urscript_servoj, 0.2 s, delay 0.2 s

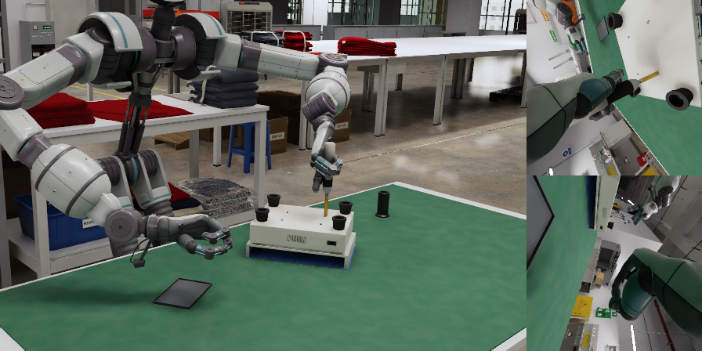R joints 82 70 -101 92 -122 -36 124, 763 -386 144, 97 5 -22, 1 97 25, 0, tips 24 50 133, 28 65 134, 9 54 85. L joints 96 51 -92 113 40 -34 -41, 774 94 241, 88 6 -47, 10 95 29, 0, tips 85 -118 97, 31 -48 97, 7 -50 89. Torso joints 501. Base. Camera 1757 -1418 715, -63 73 -26, 75 66 3
servoj([1.4347, 1.2191, -1.7550, 1.6126, -2.1243, -0.6271, 2.1699]) # right
rq_move(255) # right
set_thumb([0.024, 0.050, 0.133]) # right
set_index([0.028, 0.065, 0.134]) # right
set_middle([0.009, 0.054, 0.085]) # right
servoj([1.6799, 0.8815, -1.6003, 1.9654, 0.7003, -0.5925, -0.7108]) # left
rq_move(255) # left
set_thumb([0.085, -0.118, 0.097]) # left
set_index([0.031, -0.048, 0.097]) # left
set_middle([0.007, -0.050, 0.089]) # left
set_torso([0.501])
set_base([0.000, 0.000, 0.0000])

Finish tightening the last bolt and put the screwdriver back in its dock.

rq_move(254) # right
set_thumb([0.024, 0.050, 0.132]) # right
set_index([0.028, 0.064, 0.134]) # right
servoj([1.6805, 0.8773, -1.6049, 1.9620, 0.6995, -0.6000, -0.7158]) # left
set_thumb([0.083, -0.118, 0.098]) # left
set_index([0.031, -0.048, 0.090]) # left
set_middle([0.008, -0.052, 0.082]) # left
set_base([0.000, 0.000, -0.0003])
